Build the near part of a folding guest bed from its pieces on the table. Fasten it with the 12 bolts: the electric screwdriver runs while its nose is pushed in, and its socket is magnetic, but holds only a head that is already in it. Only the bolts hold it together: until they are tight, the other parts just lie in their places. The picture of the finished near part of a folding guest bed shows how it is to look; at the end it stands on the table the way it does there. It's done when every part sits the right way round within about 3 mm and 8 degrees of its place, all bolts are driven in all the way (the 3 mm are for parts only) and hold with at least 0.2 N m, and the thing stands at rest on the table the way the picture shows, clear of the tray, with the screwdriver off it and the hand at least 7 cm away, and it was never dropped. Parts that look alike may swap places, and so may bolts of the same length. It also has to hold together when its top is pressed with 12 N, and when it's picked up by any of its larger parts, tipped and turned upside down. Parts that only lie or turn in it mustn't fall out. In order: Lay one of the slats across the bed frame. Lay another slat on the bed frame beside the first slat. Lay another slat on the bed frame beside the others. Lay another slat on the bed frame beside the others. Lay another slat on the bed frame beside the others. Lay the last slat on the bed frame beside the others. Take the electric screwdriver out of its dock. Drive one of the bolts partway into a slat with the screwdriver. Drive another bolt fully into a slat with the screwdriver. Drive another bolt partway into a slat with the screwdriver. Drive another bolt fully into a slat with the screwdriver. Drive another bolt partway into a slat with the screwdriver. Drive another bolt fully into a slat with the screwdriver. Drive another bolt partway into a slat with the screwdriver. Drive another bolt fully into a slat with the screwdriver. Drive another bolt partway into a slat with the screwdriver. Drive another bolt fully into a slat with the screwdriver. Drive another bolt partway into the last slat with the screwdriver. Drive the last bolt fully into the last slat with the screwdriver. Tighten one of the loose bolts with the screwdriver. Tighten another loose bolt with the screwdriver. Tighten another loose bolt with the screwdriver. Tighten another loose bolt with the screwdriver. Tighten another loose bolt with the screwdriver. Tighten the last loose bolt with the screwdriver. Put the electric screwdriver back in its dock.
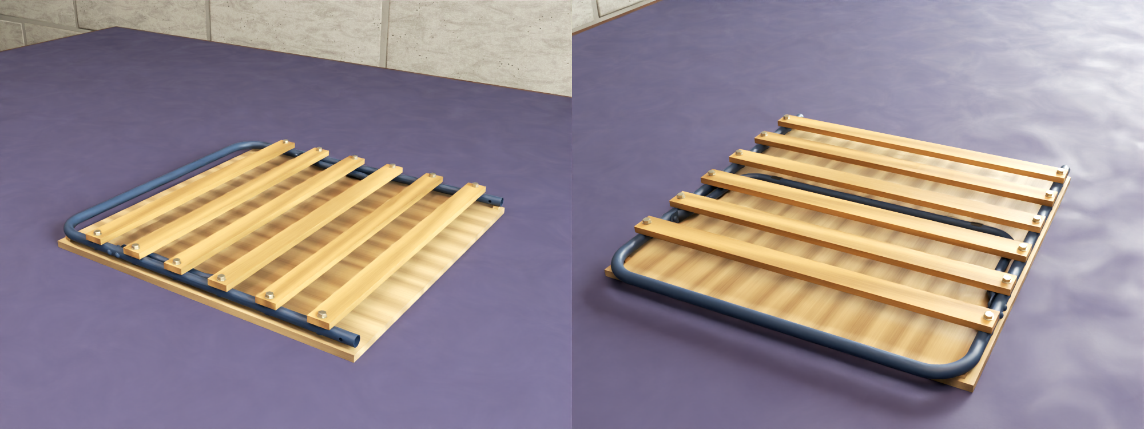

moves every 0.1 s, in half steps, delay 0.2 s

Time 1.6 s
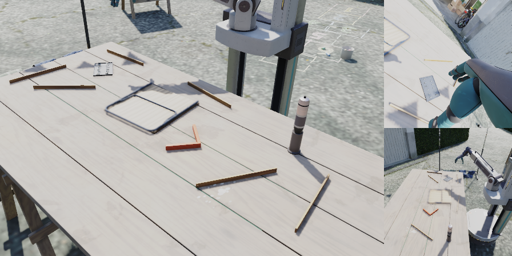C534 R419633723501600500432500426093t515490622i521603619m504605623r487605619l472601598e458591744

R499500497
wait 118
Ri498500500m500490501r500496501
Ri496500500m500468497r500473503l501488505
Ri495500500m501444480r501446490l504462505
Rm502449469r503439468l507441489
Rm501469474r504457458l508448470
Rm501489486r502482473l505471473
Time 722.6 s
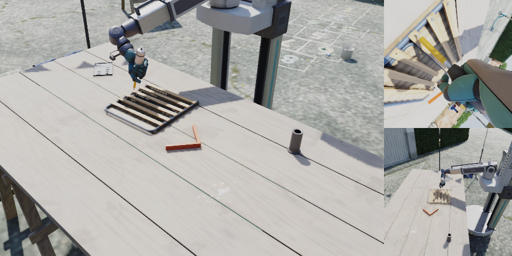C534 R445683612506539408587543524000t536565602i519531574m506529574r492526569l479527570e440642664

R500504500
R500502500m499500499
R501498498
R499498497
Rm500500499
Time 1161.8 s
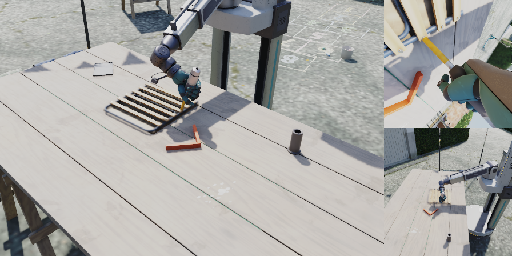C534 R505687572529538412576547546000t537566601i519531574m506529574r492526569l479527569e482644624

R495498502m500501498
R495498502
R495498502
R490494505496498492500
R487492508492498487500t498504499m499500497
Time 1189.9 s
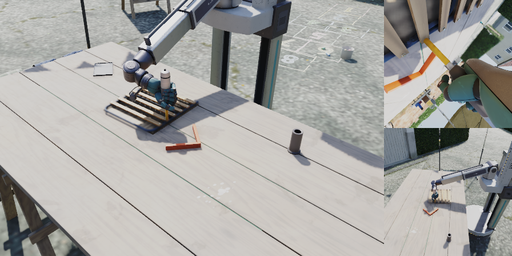C534 R484683558537513408587530539000t536565602i519531574m506529574r492526569l479527569e456656613

R498506499i501499490
hold
R497504501
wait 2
R498506499l504501482
Rt498504498m500499496
Ri502499490
hold
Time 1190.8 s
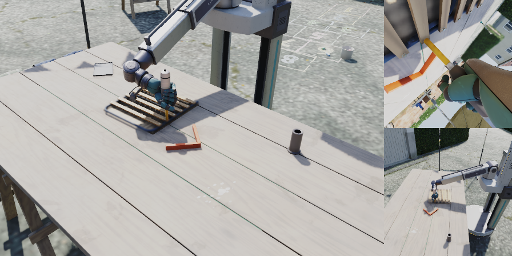C534 R484683558536513408587531539000t536565602i519531574m505529574r492526569l479527569e457657613

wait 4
R497506501
hold
Rt498504497
Rm500500496
hold
Rt499504498l503500482
Ri501500490
hold
hold
hold
Rm500501497
Ri500499490
hold
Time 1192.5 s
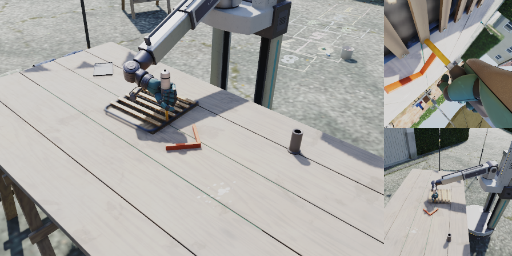C534 R484683558536513408587531539000t537565601i519532573m505529574r492526569l479527569e457657613

R497502501
R497498503l504501481
R502502501502500505500
R510508495509500516500t498504498
R518508491515500524500
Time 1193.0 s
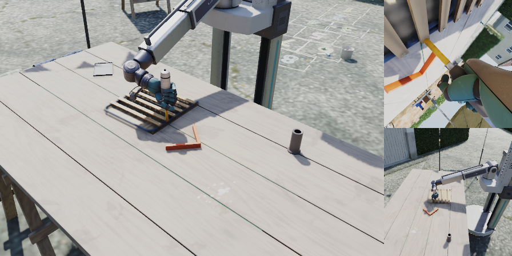C534 R484683558536513408587531538000t537565601i519532573m505529574r492526569l479527569e457656613

R521508488518500527500i501499490
R519508488517500529500m501500496
R520508490517500529500
R518508489517500529500
R518510489519500530500m500500496
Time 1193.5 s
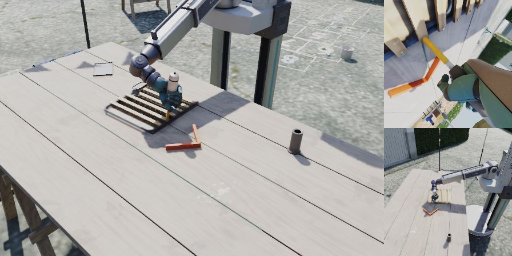C534 R489685556532531410580542543000t537565602i519532573m506529574r492526569l479527569e465648609

R513506494516500522500t497503499
hold
hold
hold
R500498500502500501500i501498490l503500481
